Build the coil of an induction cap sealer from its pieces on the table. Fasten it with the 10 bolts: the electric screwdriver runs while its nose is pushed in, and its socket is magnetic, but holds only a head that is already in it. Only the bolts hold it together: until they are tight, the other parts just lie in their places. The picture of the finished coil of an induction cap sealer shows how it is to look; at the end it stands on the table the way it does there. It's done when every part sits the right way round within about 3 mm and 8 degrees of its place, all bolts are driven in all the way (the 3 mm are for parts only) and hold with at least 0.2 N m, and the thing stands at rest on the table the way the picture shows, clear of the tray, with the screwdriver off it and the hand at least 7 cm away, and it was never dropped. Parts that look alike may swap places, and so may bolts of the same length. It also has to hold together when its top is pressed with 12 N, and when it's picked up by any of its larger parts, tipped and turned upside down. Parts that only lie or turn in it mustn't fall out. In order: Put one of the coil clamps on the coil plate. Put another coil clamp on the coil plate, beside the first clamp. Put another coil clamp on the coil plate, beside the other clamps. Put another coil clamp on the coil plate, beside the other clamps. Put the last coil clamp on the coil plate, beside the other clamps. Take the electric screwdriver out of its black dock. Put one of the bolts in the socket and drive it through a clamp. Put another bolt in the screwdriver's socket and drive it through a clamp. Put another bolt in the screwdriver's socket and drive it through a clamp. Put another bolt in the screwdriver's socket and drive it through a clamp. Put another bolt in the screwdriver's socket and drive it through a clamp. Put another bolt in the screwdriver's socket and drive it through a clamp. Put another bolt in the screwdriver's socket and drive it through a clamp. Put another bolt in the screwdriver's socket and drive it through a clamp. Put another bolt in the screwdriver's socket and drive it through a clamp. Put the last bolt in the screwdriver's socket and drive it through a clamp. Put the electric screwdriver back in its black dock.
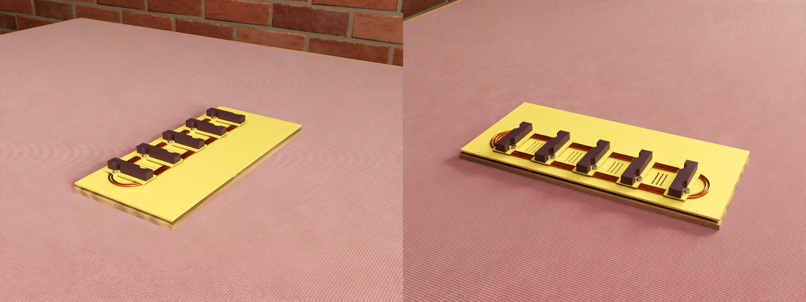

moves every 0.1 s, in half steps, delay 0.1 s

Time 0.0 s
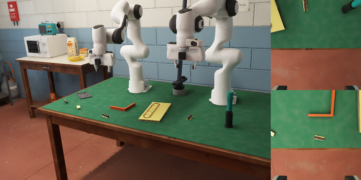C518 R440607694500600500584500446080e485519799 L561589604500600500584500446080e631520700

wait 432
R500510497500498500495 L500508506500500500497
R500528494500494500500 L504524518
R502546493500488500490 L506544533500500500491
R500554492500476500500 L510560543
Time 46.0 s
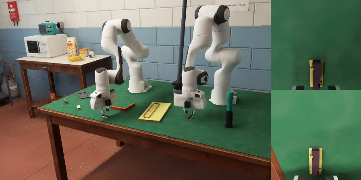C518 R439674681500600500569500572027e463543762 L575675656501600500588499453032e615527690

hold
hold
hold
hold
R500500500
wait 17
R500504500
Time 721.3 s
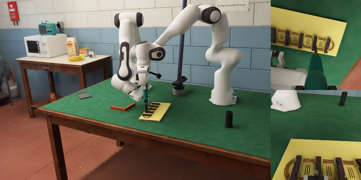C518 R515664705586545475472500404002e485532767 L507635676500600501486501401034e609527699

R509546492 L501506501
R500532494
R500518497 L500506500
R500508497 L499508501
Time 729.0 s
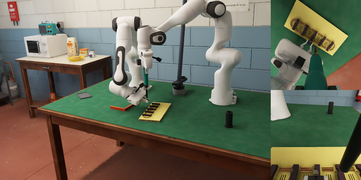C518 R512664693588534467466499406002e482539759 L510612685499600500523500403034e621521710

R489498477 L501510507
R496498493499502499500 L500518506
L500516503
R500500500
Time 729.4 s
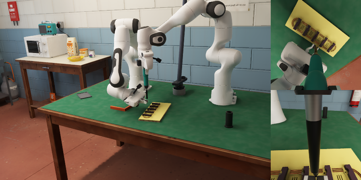C518 R509663687589527464462499407002e479542756 L510614687499600500527500404034e620521711

hold
hold
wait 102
R500498500500498500500
R500496503500494500500
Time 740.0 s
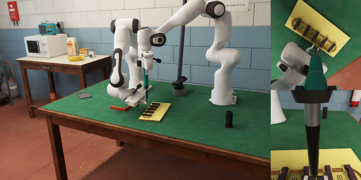C518 R509663687589527464462499407002e479542756 L510614687499600500527500404034e620521710

R499494504500492500500
R499494501
R500494500
R501494501
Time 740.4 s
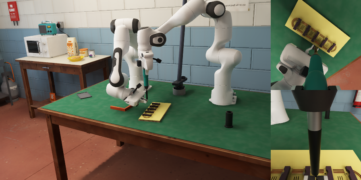C518 R509662687590527467466499406002e479542757 L510614687499600500527500404034e620521710

hold
R500494500
R500494500
hold
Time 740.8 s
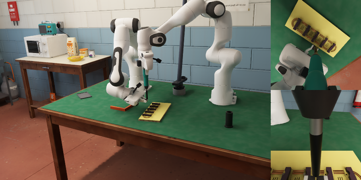C518 R509661688590527467466499406002e479541757 L510614687499600500527500404034e620521710

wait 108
R500500500500500500514
R500500500500500500508
hold
hold
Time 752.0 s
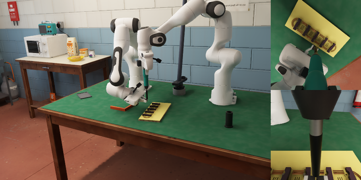C518 R509661687590527467466499406004e479541758 L510614687499600499527500404034e620521710

hold
R487498507 L500490497
R469494516 L501480496
R447492532e488488514 L504484490500506500500
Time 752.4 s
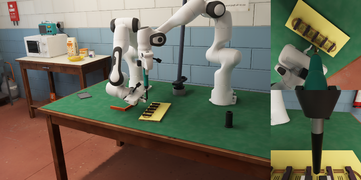C518 R507660688590527467466499406009e479540758 L510613687499600500527500404034e620521710

R435496551501500501505 L509500486500514500500
R428500564504500504500 L513514482500522500500
R425504569505500509500 L515520480500530500500
R424506573508500511497 L515524478500532500500
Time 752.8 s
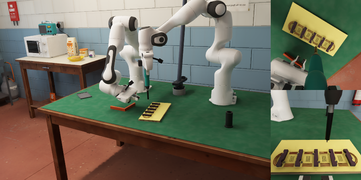C518 R495660698590529467466500406014e475537762 L511614685499600500517500401034e621520711

R424510576511500514500 L516528479500532500500
R424510576512500519500 L516532482500528500500
R426508576514502523500 L514536483499522501500
R425506575516502526500 L512542486500514500500
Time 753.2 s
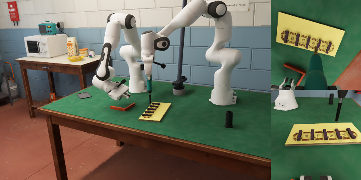C518 R477661716585543469464503407011e472533769 L515621680499600500491500400034e621521709

R425504575516502526500 L506542492
R425506575516502526500 L503538494
R424510576516504526500 L503528497
R424510576516504526505 L503518500
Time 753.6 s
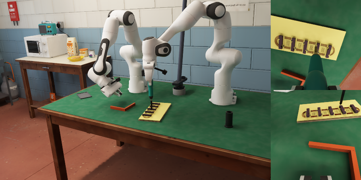C518 R460663732574561473461507408011e471528779 L516630678499600501486500401034e618522706

R424508576516504526500
R425506575516504526500
R428506575515504527500
R426506574515504527500
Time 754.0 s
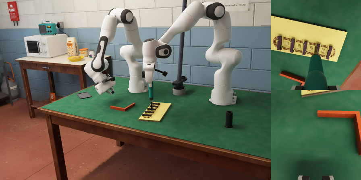C518 R446664747563574477457509410016e470524787 L517632678499600501486500401034e617522705

R421506576514506526500
R421506576514506526500
R428508575515506527500
R431508572515506527503
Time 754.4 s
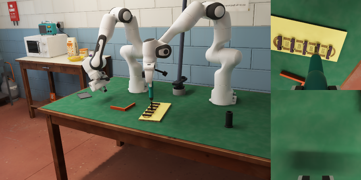C518 R428665765545588483450509414016e469523793 L517632678499600501486500401034e617522705

R426506571514506529500
R424504571514506529500e490504498
R422504572512506527497
R421504573512508527500
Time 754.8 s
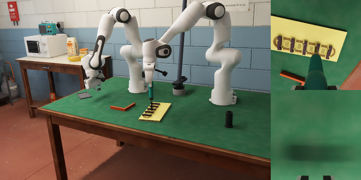C518 R414666778529595489446507416019e467523796 L517632678499600501486500401034e617522705

R421504573512508527500
R421504573511506526500
R419504575509506521500
R421504576508504517500
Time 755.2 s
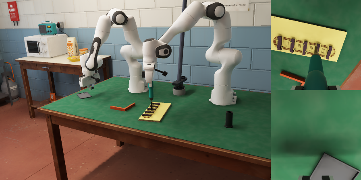C518 R396667796509600496440502420016e463525793 L517632678499600500486500401034e617522705

R426504576507504513500
R436514567504502510500
R448532550
R467546529
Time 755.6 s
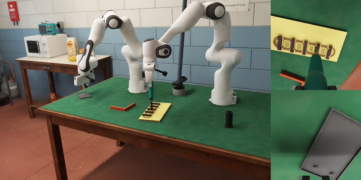C518 R381669811501600500438500421016e453530790 L517632678499600500486500401034e617522705

R486548514
R496534504
hold
R499502499
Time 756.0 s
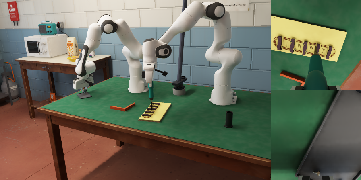C518 R378678814500600500438500421016e443538788 L517631678499600500486500401034e617522705

hold
R500500500
hold
hold
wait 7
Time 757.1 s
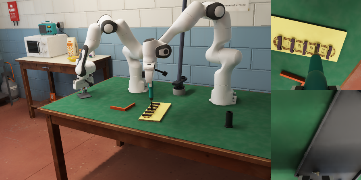C518 R378678814500600500438500421016e443538788 L517632678499600501486500401034e617522705

hold
hold
hold
hold
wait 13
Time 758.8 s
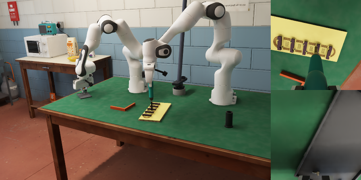C518 R378678814500600500438500421016e443538788 L517632678499600501486500401034e617522705

hold
hold
hold
hold
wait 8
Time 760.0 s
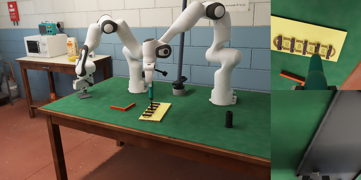C518 R378678814500600500438500421016e443538788 L517632678499600501486500401034e617522705

hold
hold
hold
hold
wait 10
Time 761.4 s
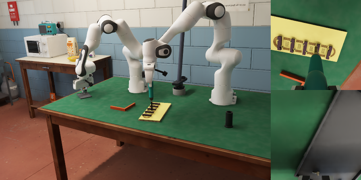C518 R378678814500600500438500421016e443538788 L517632678499600501486500401034e617522705

hold
hold
hold
hold
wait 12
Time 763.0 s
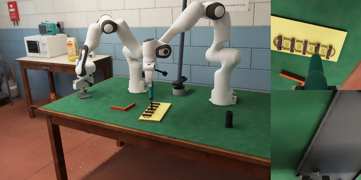C518 R378678814500600500438500421016e443538788 L517632678499600501486500401034e617522705

hold
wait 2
R500504500 L500500500
R500512497500502500500 L500502500
R500518497 L500504500
